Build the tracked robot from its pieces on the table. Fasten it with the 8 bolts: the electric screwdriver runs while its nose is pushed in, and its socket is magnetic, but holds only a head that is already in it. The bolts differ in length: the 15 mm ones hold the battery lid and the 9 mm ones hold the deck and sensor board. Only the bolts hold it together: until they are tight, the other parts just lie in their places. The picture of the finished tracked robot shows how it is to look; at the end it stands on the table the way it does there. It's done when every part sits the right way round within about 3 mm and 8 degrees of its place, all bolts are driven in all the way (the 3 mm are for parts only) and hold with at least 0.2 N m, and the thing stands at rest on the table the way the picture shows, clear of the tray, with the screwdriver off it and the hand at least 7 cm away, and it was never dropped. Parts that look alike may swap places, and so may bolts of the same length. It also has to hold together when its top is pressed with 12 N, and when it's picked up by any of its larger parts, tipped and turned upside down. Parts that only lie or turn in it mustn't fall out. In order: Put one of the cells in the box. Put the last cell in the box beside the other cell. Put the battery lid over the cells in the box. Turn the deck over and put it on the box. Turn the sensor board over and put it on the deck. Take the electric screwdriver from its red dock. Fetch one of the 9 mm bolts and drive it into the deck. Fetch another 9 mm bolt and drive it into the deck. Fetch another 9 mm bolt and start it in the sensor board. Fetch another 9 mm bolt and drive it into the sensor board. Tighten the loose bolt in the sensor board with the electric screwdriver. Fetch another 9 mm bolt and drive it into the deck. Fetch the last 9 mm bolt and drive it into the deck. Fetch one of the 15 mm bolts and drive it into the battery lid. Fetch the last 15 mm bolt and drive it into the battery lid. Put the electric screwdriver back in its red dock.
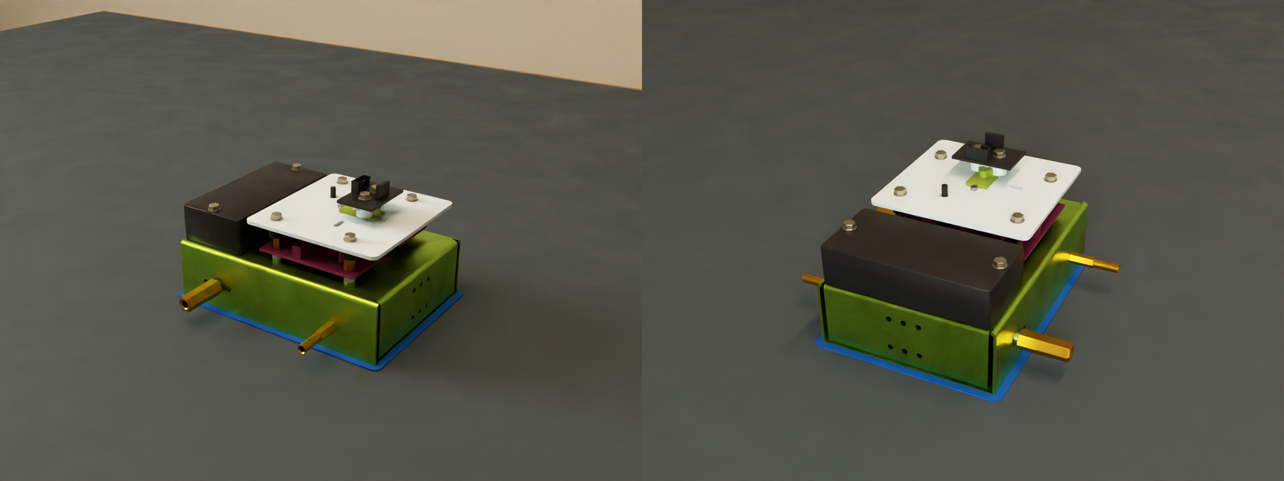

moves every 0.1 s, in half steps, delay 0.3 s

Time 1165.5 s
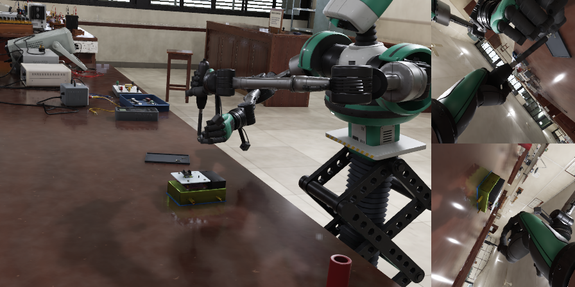C515 R498606642406524476524498403000t518540606i519552608m506544564r490542557l478542552e553583759 L485568648413510548451485414000t535436603i520461566m506462566r490466562l477468559e588546566

Ll501492490
hold
hold
hold
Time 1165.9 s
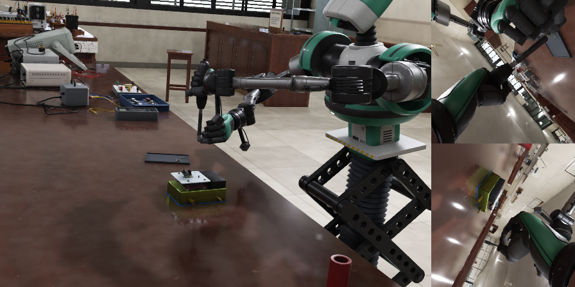C515 R498606642406524476524498403000t518540606i519552608m506544564r490542557l478542552e553583759 L485568648413510548451485414000t535436603i520461566m506462566r491466562l478468559e588546566

Ll500493490
Ll499491489
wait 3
Rt500503499i501496498
hold
hold
Rt500504498
hold
Lr498493493
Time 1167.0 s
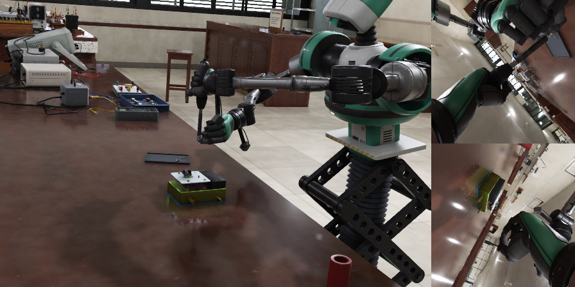C515 R498606642406524476524498403000t518540607i519552608m506544564r490542557l478542552e553583759 L485568648413510548451485414000t535436603i520461566m506462566r491466562l478468559e588546566

hold
Lm499493493l500491489
hold
hold
hold
Lr500492493
hold
hold
Lm500492494
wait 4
R501500499500504500500
R501500499500508500500
R501498499
R500496497500504500500
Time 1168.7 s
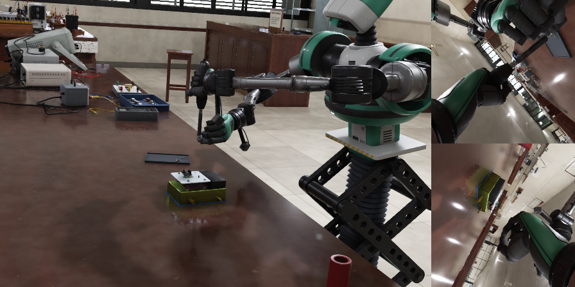C515 R498606642406524476524498403000t518540606i519552608m506544564r490542557l478542552e553583759 L485568648413510548451485414000t535436603i520461566m505462566r491466562l478468559e588546566

R500494497500510500500
R501492499500516500500
R501492499500514500500 Lr499493493
R500494500500510500500
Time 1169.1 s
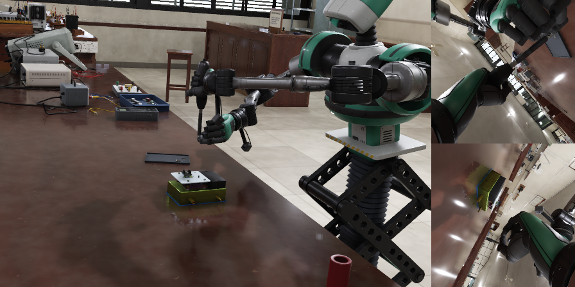C515 R498606641405524481520498402000t518540606i519552608m506544564r490542557l478542552e553584758 L485568648413510548451485414000t535436603i520461566m505462566r491466562l478468559e588546566

R501496501500502500500
R503498500500492500500
R501498501501486501500
R501498501500482500500
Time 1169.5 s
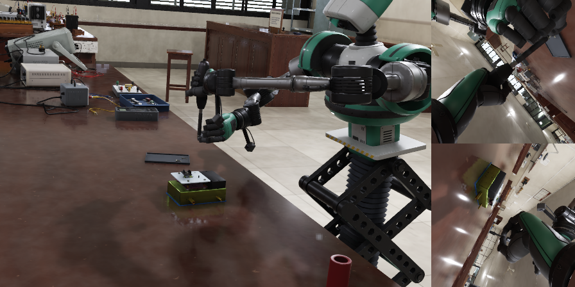C515 R498605642404524489511498401000t518540606i519552608m506544564r490542557l478542552e552586754 L485568648413510548451485414000t535436603i520461566m505462566r491466562l478468559e588546566

R501500501500482500500
R500500503499482501500
R500498503500482500500
R500498503500486500500
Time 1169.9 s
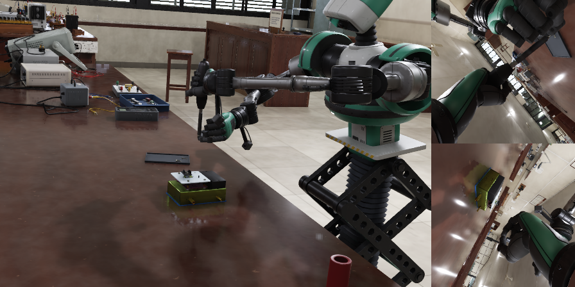C515 R498605641406524478523499403000t518540606i519552608m506544564r490542557l478542552e552583758 L485568648413510548451485414000t535436603i520461566m505462566r491466562l478468559e588546566

R500498500500498500500
R501500499500510500500
R503498497500516500500
R501498499500518500500e501510483 Lm500492493
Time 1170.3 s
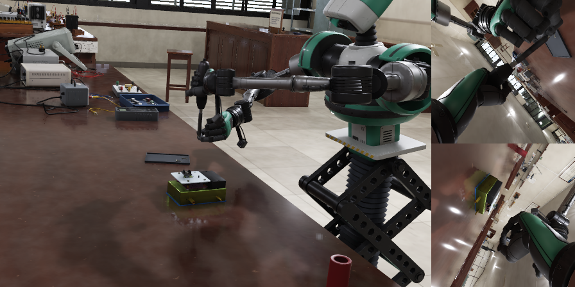C515 R498605641408523469531498405000t518540606i519552608m506544564r490542557l478542552e553580761 L485568648413510548451485414000t535436603i520461566m505462566r491466562l478468559e588546566

R500496500500516500500
R503496500500510500500
R503504500500500500500t499504498
R500504500500494500500
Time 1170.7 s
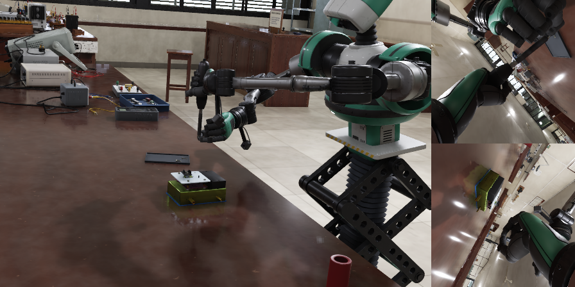C515 R498604641405523481519498402000t518540606i519552608m506544564r490542557l478542552e553583757 L485568648413510548451485414000t535436603i520461566m505462566r491466562l478468559e588545566

R499506501
R501508501
R503508500 Lm500492494
R501508499
